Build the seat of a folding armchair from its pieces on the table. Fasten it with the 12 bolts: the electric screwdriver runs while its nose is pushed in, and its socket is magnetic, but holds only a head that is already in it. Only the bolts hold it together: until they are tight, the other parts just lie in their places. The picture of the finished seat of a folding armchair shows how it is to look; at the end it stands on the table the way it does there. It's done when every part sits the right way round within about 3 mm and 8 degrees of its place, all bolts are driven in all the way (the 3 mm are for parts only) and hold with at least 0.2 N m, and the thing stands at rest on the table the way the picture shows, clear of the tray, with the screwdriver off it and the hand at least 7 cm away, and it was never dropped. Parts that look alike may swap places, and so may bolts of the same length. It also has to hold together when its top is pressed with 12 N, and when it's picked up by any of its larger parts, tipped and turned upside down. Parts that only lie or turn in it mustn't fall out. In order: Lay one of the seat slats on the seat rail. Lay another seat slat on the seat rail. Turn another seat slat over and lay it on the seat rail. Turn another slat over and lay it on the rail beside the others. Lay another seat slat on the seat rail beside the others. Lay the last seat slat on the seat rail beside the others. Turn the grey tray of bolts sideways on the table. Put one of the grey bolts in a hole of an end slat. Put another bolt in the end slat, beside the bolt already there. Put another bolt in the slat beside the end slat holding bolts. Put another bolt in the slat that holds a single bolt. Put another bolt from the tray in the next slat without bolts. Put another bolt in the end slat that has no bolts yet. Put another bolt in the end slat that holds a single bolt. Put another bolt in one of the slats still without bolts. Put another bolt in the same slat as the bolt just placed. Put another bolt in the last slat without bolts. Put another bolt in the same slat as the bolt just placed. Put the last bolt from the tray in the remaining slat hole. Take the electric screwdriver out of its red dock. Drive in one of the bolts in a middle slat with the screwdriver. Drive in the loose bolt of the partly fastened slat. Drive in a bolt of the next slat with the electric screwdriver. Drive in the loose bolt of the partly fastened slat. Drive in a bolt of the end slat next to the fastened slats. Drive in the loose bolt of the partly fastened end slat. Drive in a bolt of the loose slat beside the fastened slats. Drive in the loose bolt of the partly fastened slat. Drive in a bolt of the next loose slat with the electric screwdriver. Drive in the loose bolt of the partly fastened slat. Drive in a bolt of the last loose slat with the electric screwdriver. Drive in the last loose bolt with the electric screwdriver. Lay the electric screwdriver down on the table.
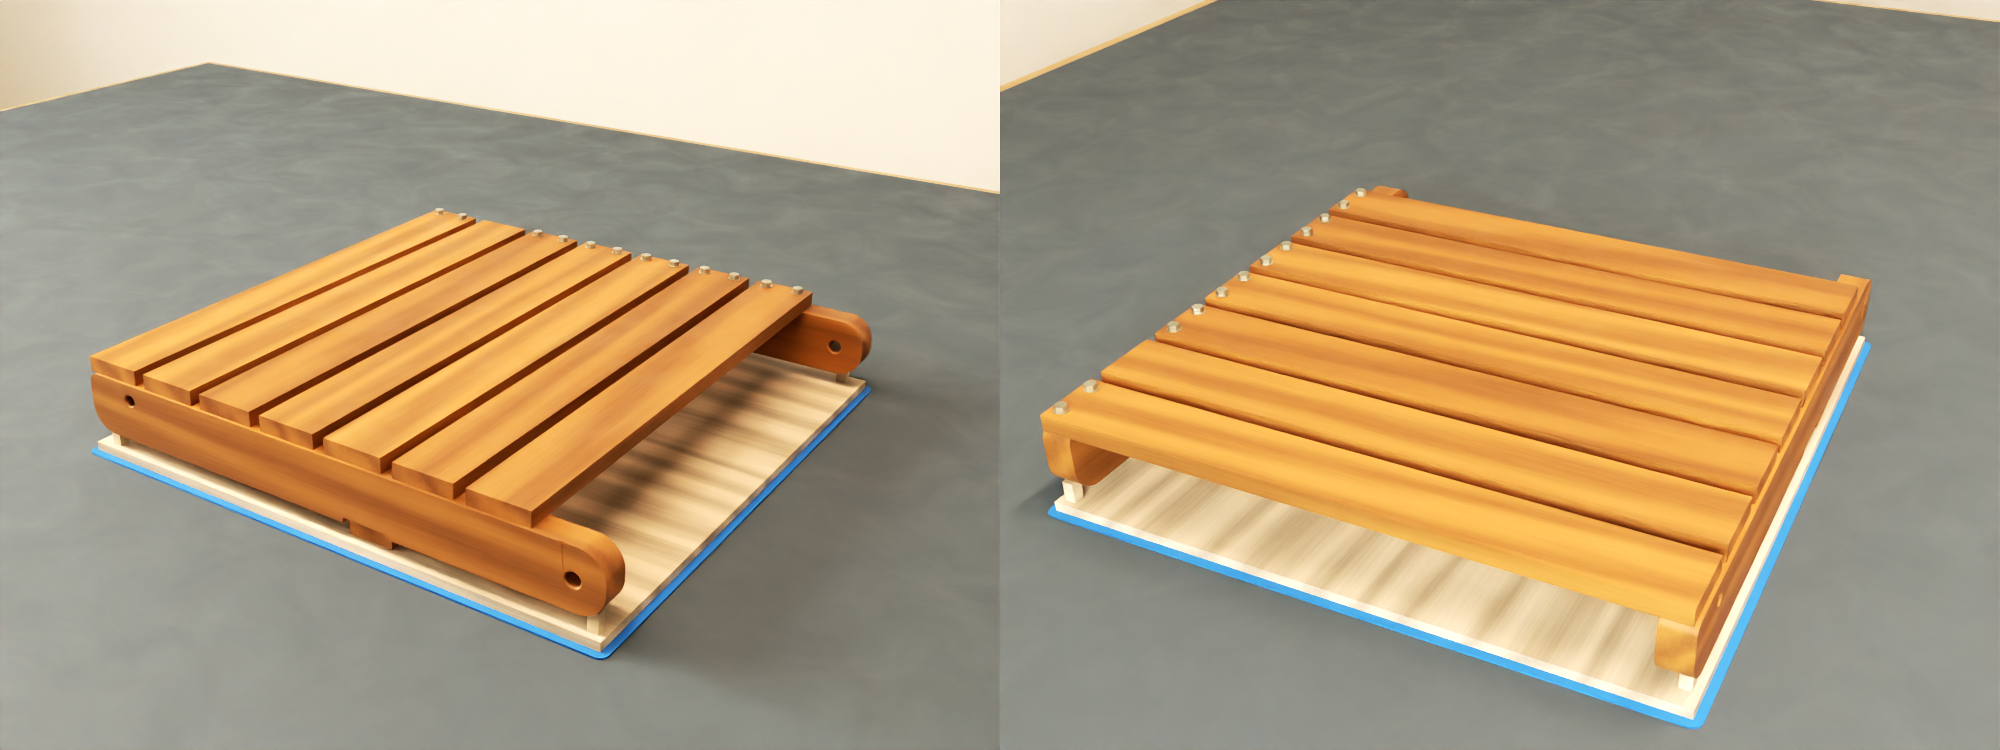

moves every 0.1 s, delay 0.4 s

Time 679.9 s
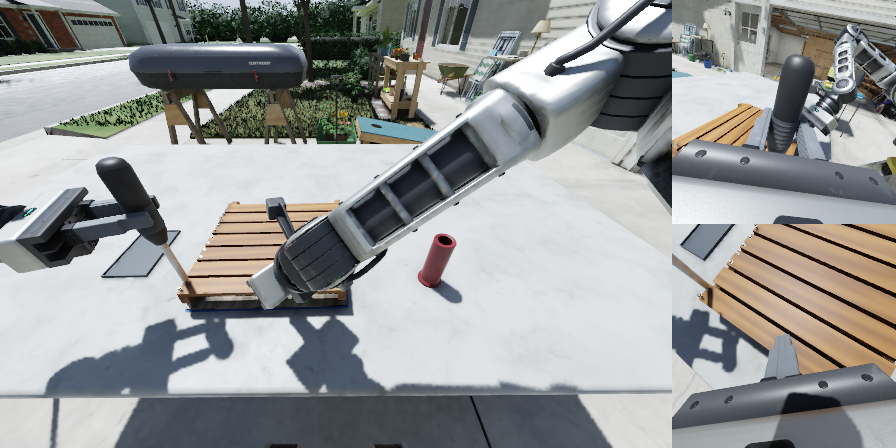C540 R474588313455578543569500573000e557503299 L437550315594502535535500406034e385577230 E500540

hold
hold
hold
hold
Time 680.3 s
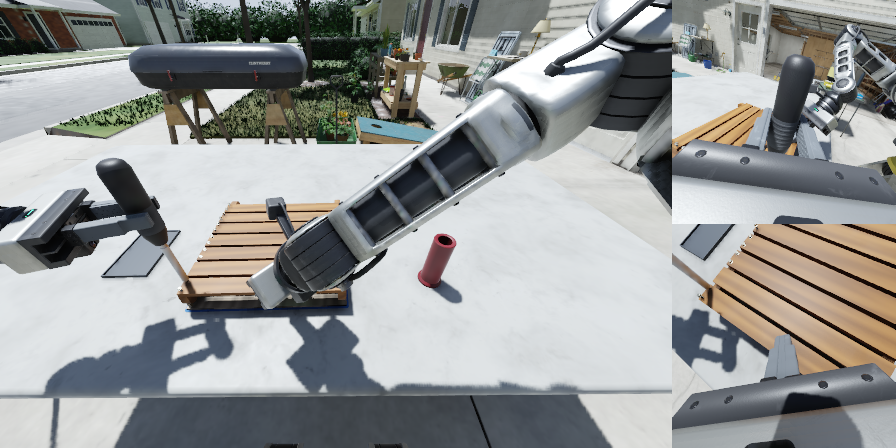C540 R474588313455578543569500573000e557503299 L437550315594502535535500406034e385577230 E500540

L500505501
hold
L500506501
hold
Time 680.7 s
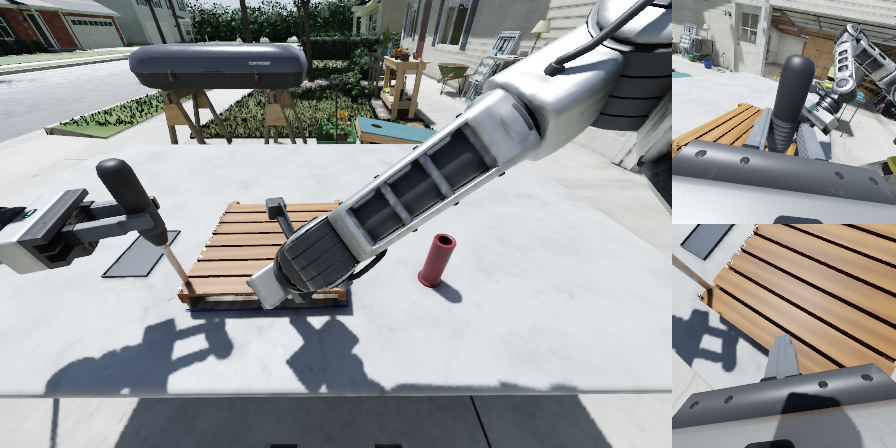C540 R474588313455578543569500573000e557503299 L437550315594502535535500406034e385577230 E500540

hold
hold
L500506500
hold
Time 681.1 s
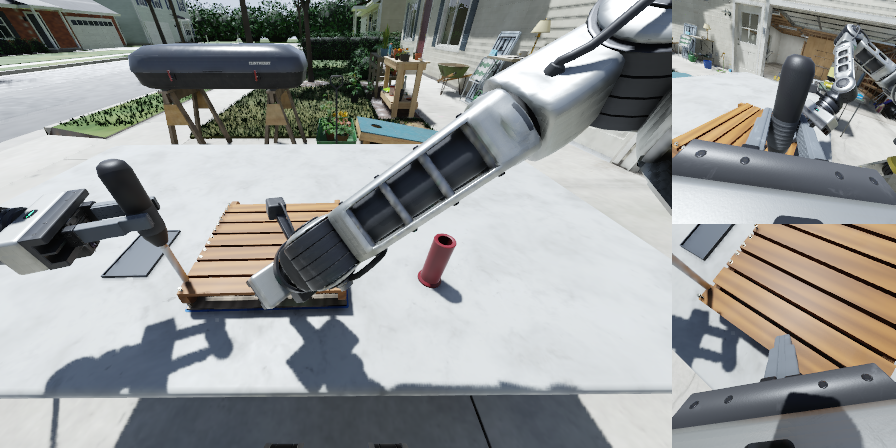C540 R474588314455578543569500573000e557503299 L437550315594502535535500406034e385578230 E500540

hold
hold
L500506501
hold
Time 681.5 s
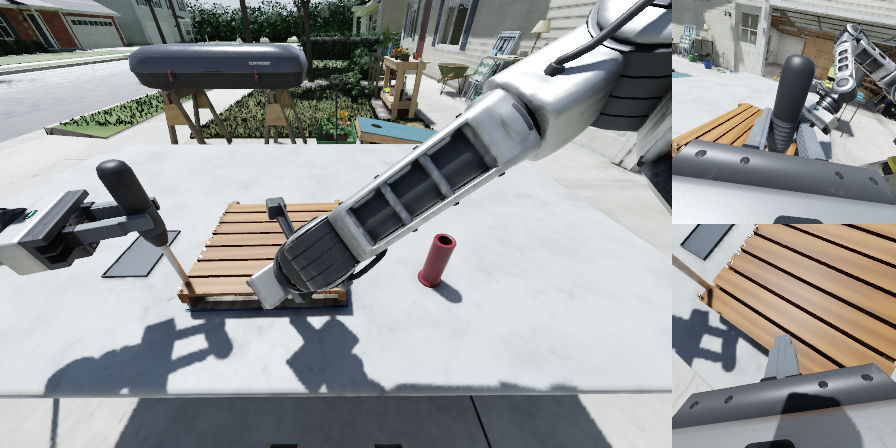C540 R473588314455578543569500573000e557503299 L437550315594502535535500406034e385578230 E500540

hold
hold
L500506501
hold
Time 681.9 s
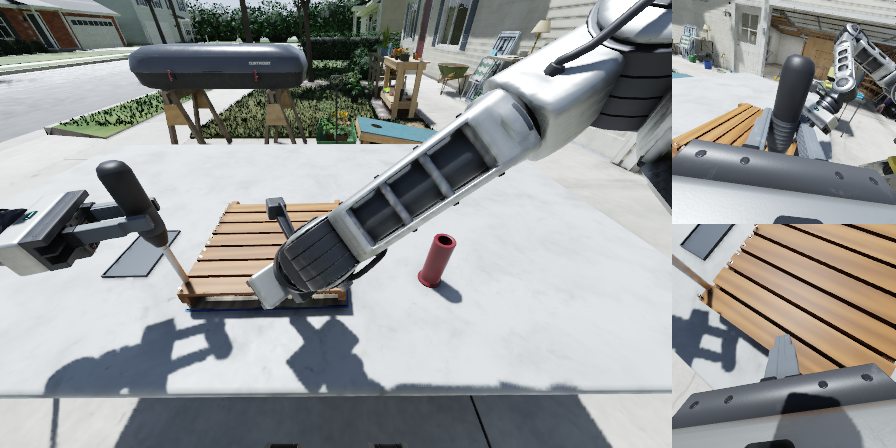C540 R474588314455578543569500573000e557503299 L437550315594502535535500406034e385578229 E500540

hold
L500506501
hold
hold
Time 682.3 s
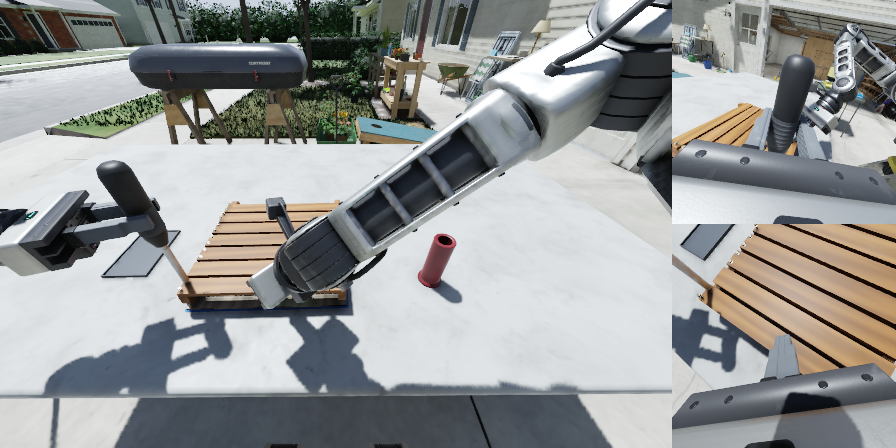C540 R473588314455578543569500573000e557503299 L437551315594502535535500406034e385578230 E500540

L501506501
hold
hold
L500506501
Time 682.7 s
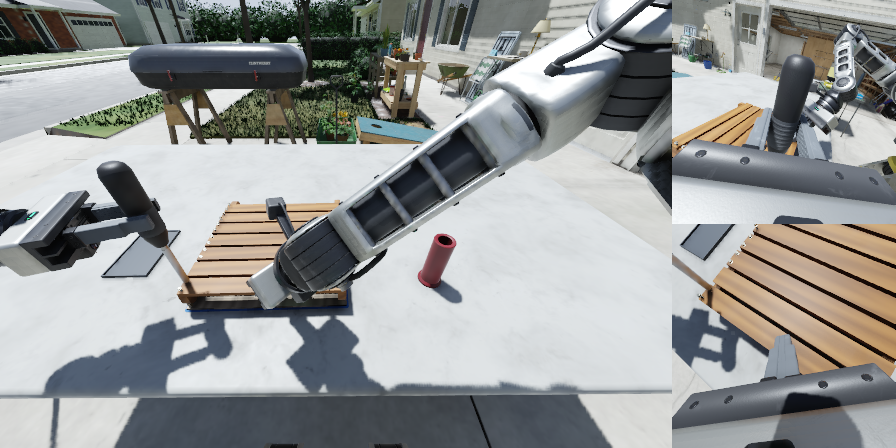C540 R473588314455578543569500573000e557503299 L437551315594502535535500406034e385578230 E500540

hold
hold
hold
hold
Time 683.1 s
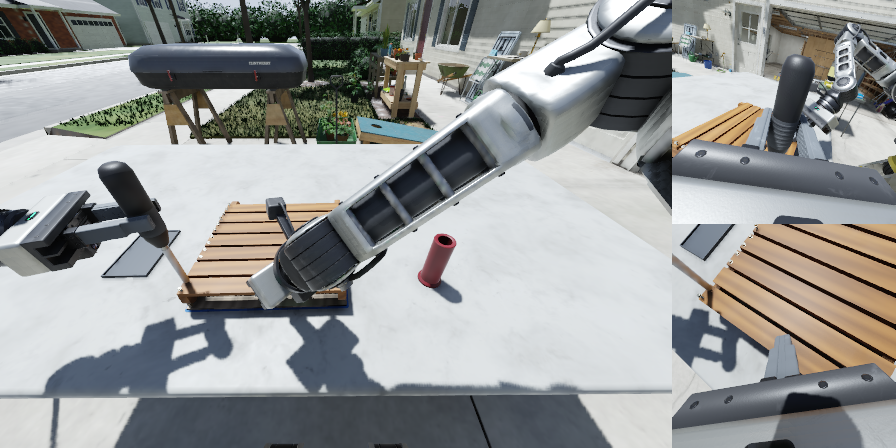C540 R474588314455578543569500573000e557503299 L437551315594502535535500406034e385578229 E500540

hold
hold
hold
hold
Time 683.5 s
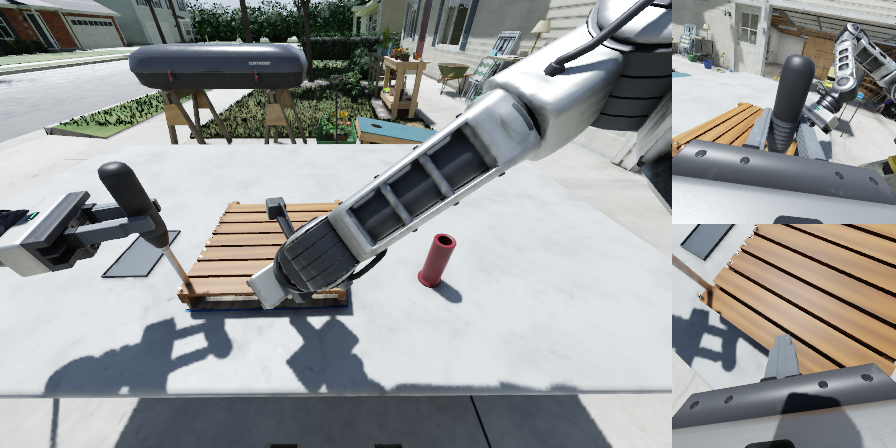C540 R474588314455578543569500573000e557503299 L437551315594502535535500406034e385578229 E500540

hold
hold
hold
hold
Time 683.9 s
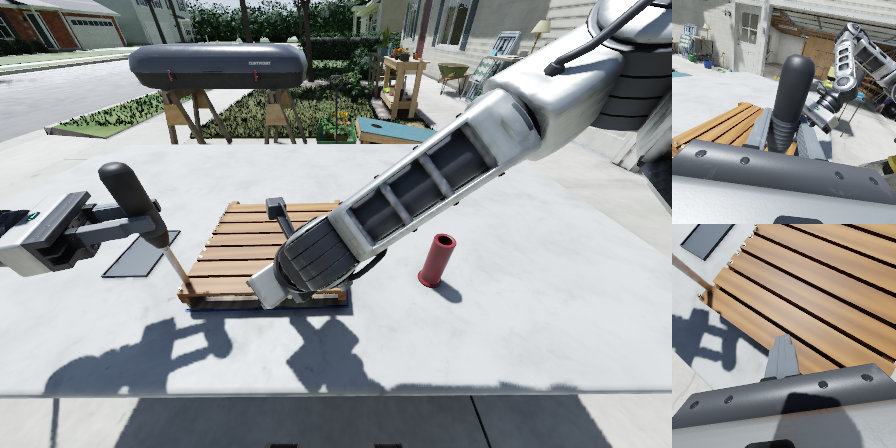C540 R474588314455578543569500573000e557503299 L437551315594502535535500406034e386578229 E500540

hold
hold
hold
hold
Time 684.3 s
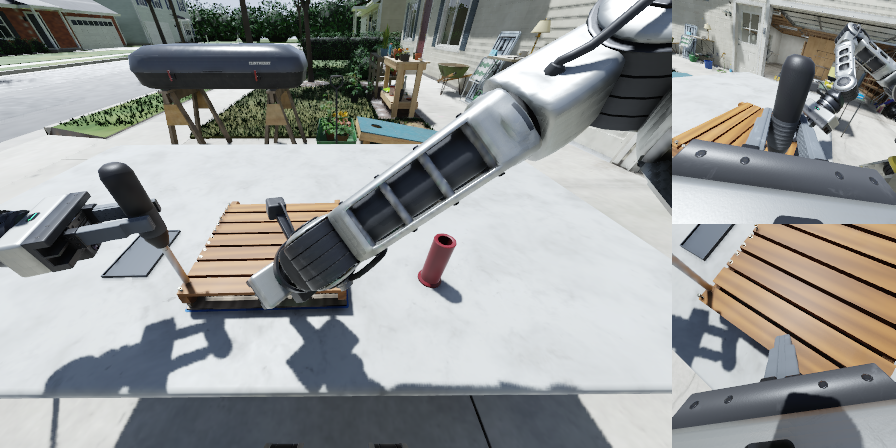C540 R474588314455578543569500573000e557503299 L437551315594502535535500406034e386578229 E500540

L500504501
L500500501
R500506500 L500496501
R500507500 L500493500
L500491499
R500508500 L500490497
R500509500 L500495496
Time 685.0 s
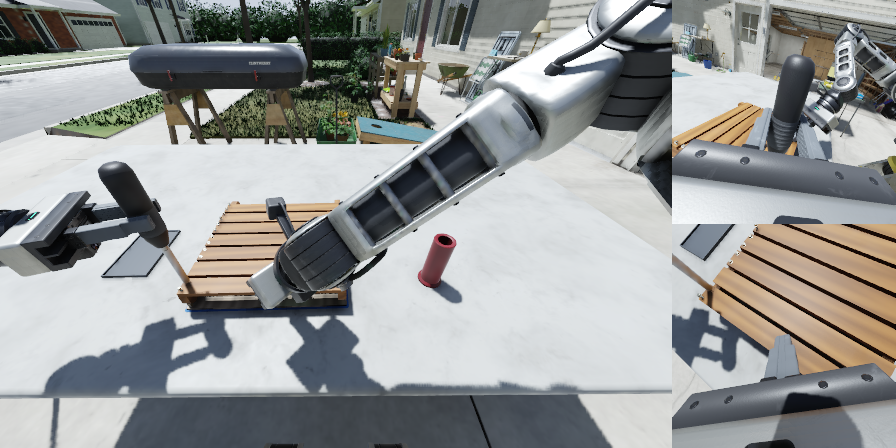C540 R474588313455578543569500573000e557503299 L437551315594502535535500406034e385578230 E500540

R500510500 L500499492
Re496504502 L501500489
L501502492
R500511500 L500502497
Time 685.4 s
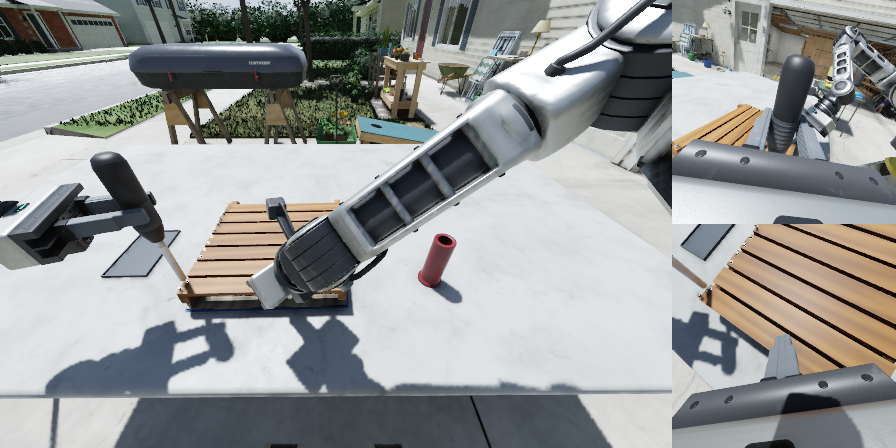C540 R474588313455578543569500573000e557504299 L437547314594503535535500406034e384576230 E500540

L499502500
L499502500
hold
L500502501
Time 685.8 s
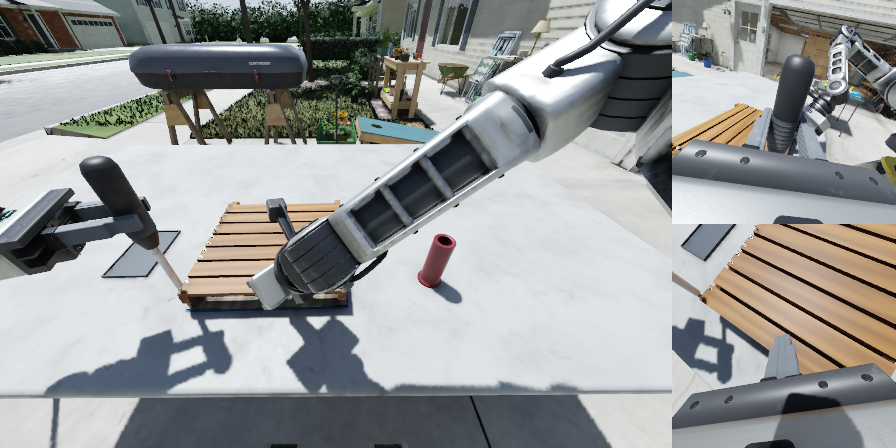C540 R474588314455578543569500573000e557504299 L438548311594503535535500406034e385578227 E500540

L500502501
L500503501
L499504501
L499505501
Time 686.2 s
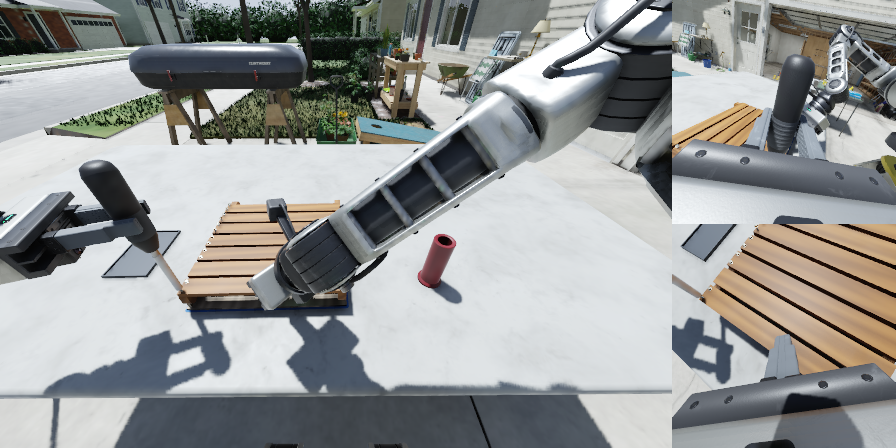C540 R474588314455578543569499573000e557504299 L437548310594503535535500406034e386578226 E500540

L499505501
L500505501
L500505501
L500505501
